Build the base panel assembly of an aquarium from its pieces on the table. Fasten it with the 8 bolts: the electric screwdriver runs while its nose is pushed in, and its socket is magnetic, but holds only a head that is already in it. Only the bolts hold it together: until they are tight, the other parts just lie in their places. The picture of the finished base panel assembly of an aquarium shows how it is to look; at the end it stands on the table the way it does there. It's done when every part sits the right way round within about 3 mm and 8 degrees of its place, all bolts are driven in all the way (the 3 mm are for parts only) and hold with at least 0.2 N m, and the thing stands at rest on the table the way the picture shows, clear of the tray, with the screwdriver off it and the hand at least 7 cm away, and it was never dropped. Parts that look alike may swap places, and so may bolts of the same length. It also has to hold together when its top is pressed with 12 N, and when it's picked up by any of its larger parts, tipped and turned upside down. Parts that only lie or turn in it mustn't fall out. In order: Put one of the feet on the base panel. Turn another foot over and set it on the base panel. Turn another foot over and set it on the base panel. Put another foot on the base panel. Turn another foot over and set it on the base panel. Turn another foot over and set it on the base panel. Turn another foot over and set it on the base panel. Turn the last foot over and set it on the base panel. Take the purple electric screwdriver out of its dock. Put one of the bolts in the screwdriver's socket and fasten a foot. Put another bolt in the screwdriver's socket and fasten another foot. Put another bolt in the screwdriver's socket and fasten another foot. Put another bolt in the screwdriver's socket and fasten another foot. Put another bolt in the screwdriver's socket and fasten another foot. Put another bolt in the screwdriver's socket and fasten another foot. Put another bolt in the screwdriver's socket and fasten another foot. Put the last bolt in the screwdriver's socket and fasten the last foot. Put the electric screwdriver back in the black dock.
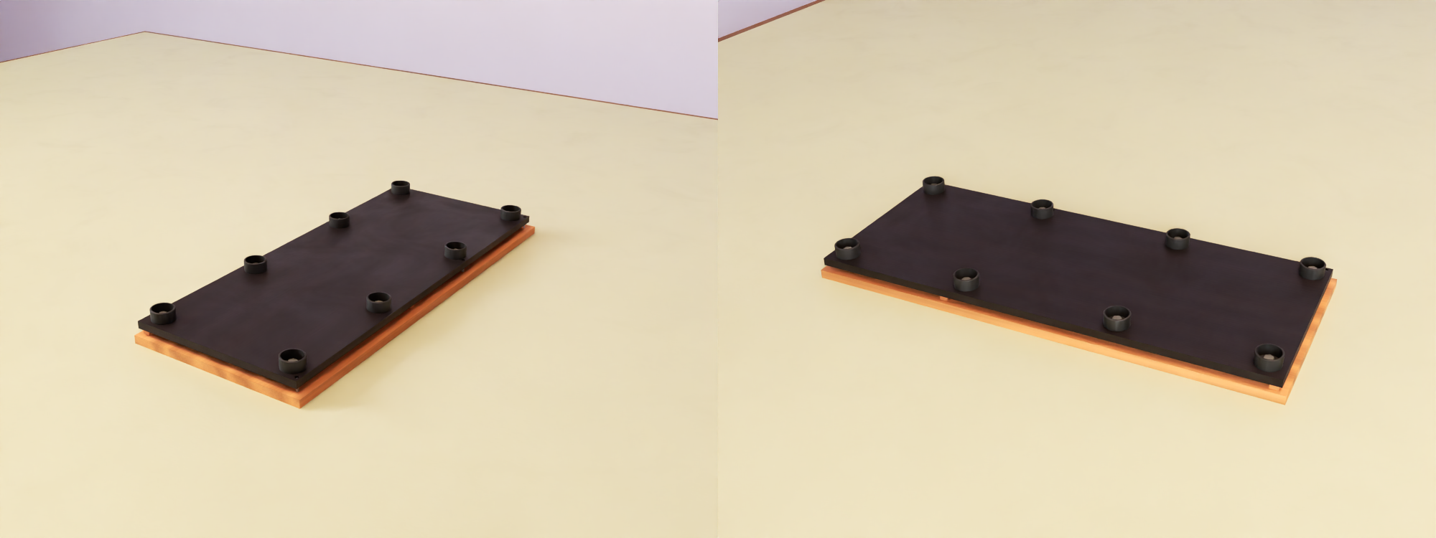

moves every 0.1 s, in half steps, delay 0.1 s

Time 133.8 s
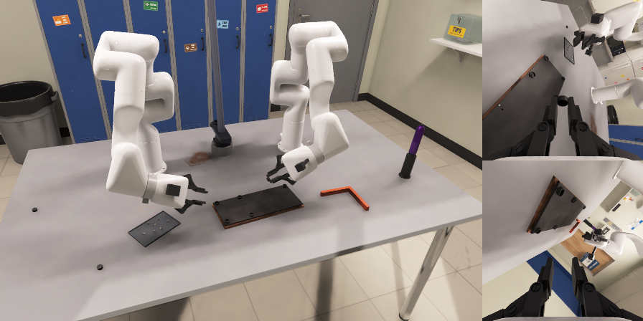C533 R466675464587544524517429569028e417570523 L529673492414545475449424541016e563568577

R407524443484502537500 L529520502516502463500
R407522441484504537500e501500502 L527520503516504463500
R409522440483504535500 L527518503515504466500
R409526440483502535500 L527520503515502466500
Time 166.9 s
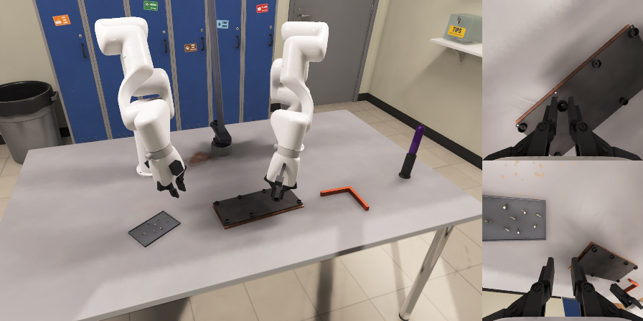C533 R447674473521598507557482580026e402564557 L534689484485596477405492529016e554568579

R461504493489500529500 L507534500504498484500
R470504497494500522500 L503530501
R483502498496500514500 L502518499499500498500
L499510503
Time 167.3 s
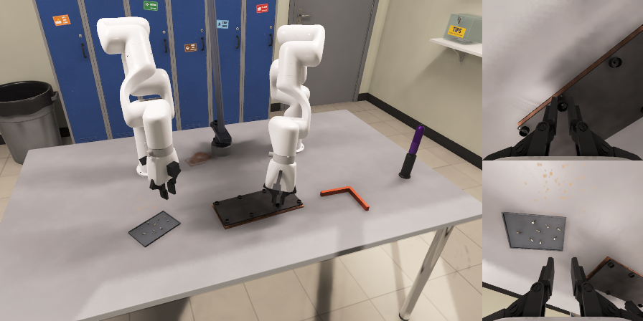C533 R440674472502600501559498580026e403564559 L535695484494598479404500528016e550570575

hold
hold
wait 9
L501502497
L501506497
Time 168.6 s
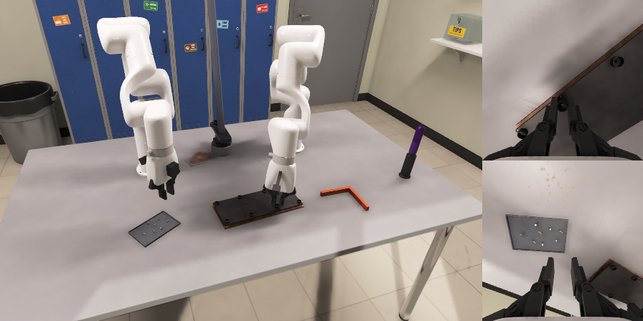C533 R439674472501600501559499580026e403564559 L535695484494598479404500528016e550571574

L499508498
L500508500500500500515
L500506500500500500508
hold
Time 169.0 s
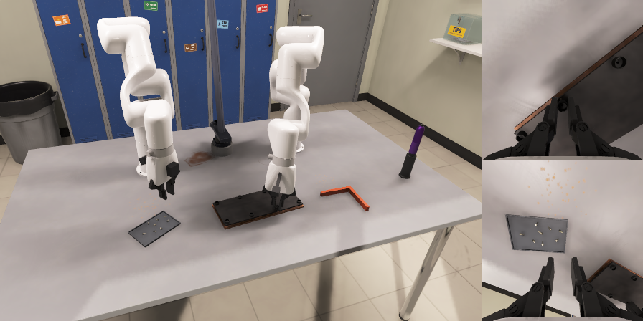C533 R439674472501600501559499580026e403564559 L535697484494598479404500528016e549571573

hold
hold
hold
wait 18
L500494500
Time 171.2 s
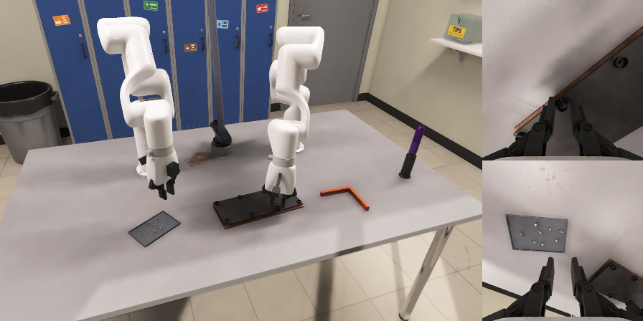C533 R439674472501600501559499580026e403564559 L535697484494598479404500528024e549571573

L503488501500500500526
L512476505500498500500
L525470511503494501500
L544462516503490501500
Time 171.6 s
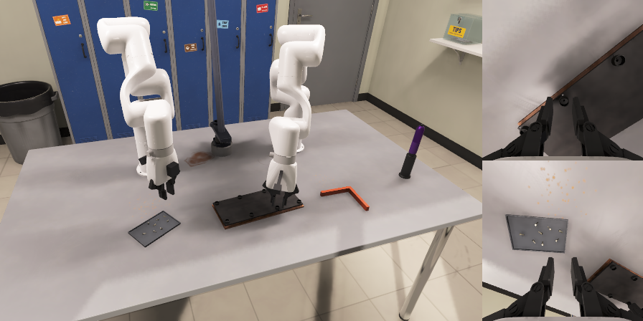C533 R439674472501600501559499580026e403564559 L537694485494598479404500527034e550570575

L563462525504486502500
L582462533504482502500
L588462536505482501500
L592462539505482501500
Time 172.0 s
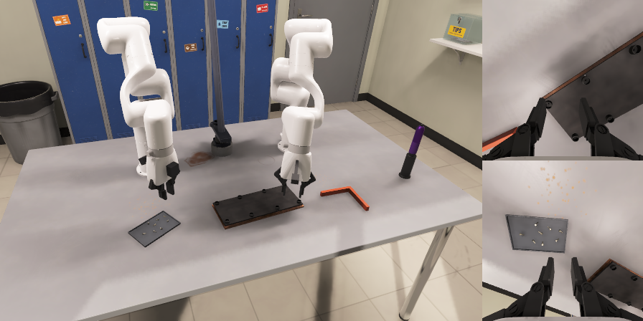C533 R439674472501600501559499580026e403564559 L551686490495598481401499517050e558566584

L593464541506482503500
L594464542506480503500
L593464541505480501500
L595464540505480501500e534500554
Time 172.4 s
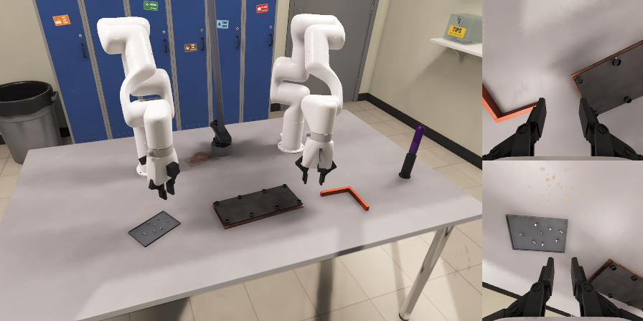C533 R439674472501600501559499580026e403564559 L570678499496599483400496503050e566564596

L593466541505480501500
L590466540505482501500
L590464540505482501500
L595462540505480501500
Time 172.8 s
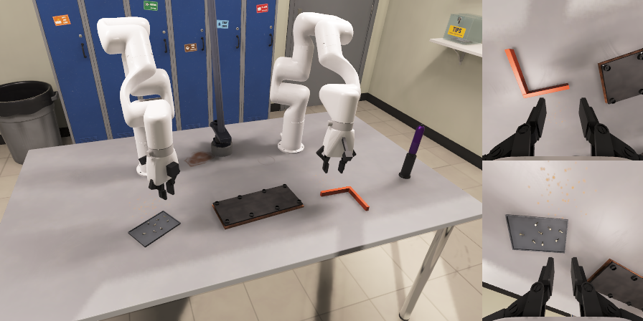C533 R439674472501600501559499580026e403564559 L589671507497599486401495489050e572564607

L589464538507482500500
L590464540507482500500
L590462540505480501500
L593460541504480500500
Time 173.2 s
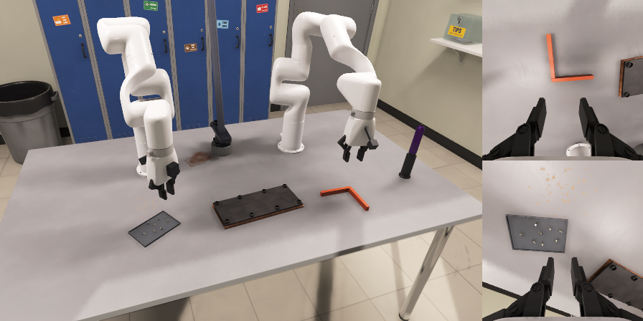C533 R439674472501600501559499580026e403564559 L609663516497599489403495475050e573565614

L592462539504480500500
L594464538504480500500e504500495
L595464540505480501500
L594462538504482500500
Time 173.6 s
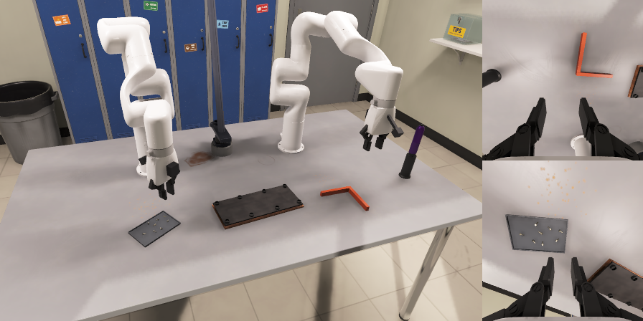C533 R439674472501600501559499580026e403564559 L628656524499600492408495461050e573566616

L591464537506482499500
L595464540506480499500
L592466539504480500500
L596464541504480500500
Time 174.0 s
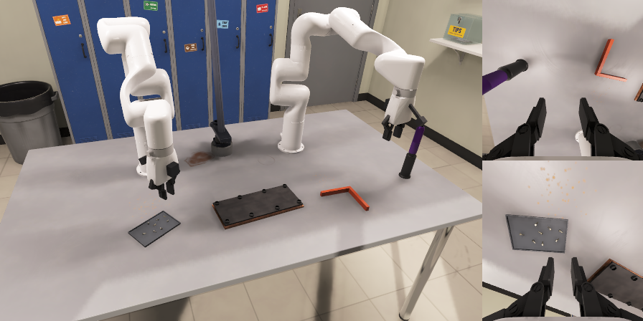C533 R439674472501600501559499580026e403564559 L647648532500600495414497449050e574565610

L595464540504480500500
L594464538504480500500
L590468540504480500500
L575478533503484498500
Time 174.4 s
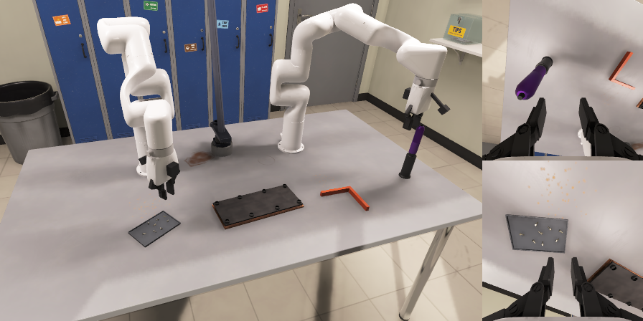C533 R439674472501600500559499580026e403564559 L667641541500600498422499437050e574565595

L561488525503488498500
L541500518502492499500
L524506509
hold
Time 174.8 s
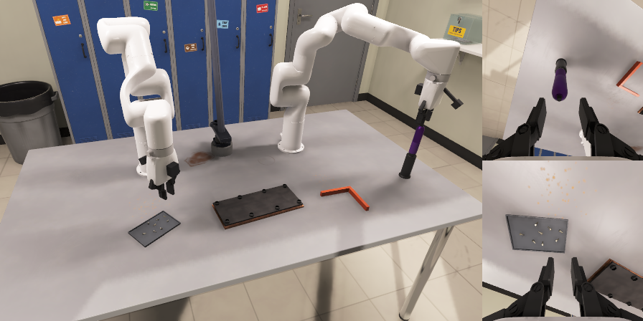C533 R439674472501600501559499580026e403564559 L678639546501600500428500431050e577568582

L502502499
hold
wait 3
L500500500
hold
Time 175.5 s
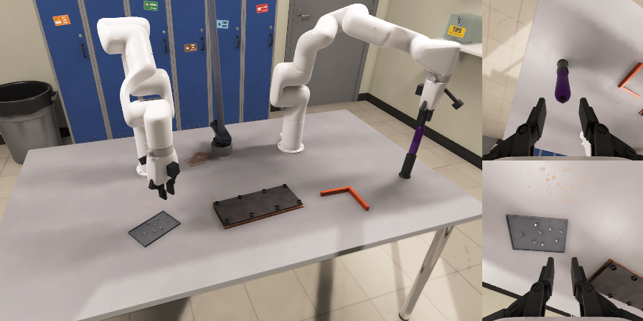C533 R439674472501600501559499580026e403564559 L679639546501600500428501431050e578569581

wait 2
L500504500
L500512500
L500524500e497504488
L500536500
L500546500
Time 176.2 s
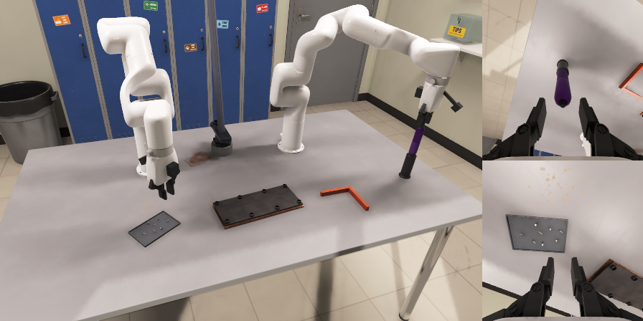C533 R439674472501600501559499580026e403564559 L679643546501600500427501431050e578569580

L499552503
L499550498
L500540500
L501532502
